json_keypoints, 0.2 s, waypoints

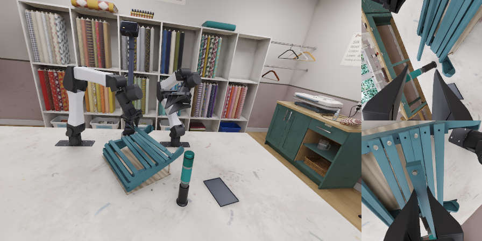R 178 52 177, 2 41 -91, -53 78 34, 18. L 193 223 286, 67 -40 -62, -39 53 -75, 44. Camera 990 135 556, -91 18 -37, 15 98 11
{"right": {"points": [175.5, 2.6, 286.6, 188.4, 37.5, 170.9, 168.3, 66.9, 183.8]}, "left": {"points": [112.0, 270.7, 360.5, 180.1, 239.7, 261.3, 205.0, 205.7, 309.8]}}

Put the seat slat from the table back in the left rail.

{"right": {"points": [173.8, -13.1, 273.6, 191.9, 11.7, 156.7, 177.4, 34.8, 162.7]}, "left": {"points": [112.0, 270.5, 360.5, 180.1, 239.6, 261.2, 205.0, 205.7, 309.8]}}
